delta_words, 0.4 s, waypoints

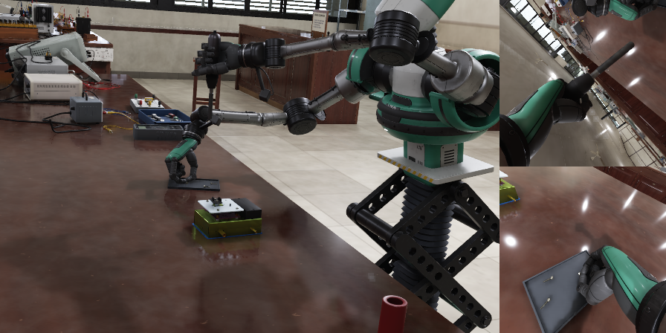R -144 541 1758, 25 94 -24, -78 5 -62, 0, tips 18 40 106, 19 53 108, 7 44 67, -10 41 60, -21 40 54. L -139 181 1613, -95 10 -29, 27 -15 -95, 0, tips 35 -64 103, 20 -39 66, 6 -38 66, -9 -34 62, -22 -32 59. Base. Camera 540, 2 26 97, 100 -8 0

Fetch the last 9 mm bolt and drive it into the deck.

R up 16 tipaway 0t500502499i500497498m500500500r500501500l500500500 L up 1 tipaway 0t500499499i500494492m500492494r499492493l499491489
